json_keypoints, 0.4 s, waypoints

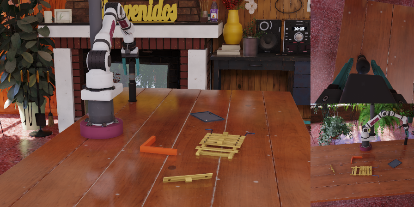R -22 578 151, -1 31 -95, 100 4 0, 55. Camera 556 -1611 514, -20 95 -23, 98 20 -1
{"arm": {"points": [-20.2, 541.1, 264.9, -59.5, 576.5, 150.8, 15.7, 579.5, 150.7]}}

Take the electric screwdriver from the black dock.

{"arm": {"points": [-20.2, 540.9, 261.4, -39.4, 577.3, 147.3, -4.2, 578.4, 147.1]}}
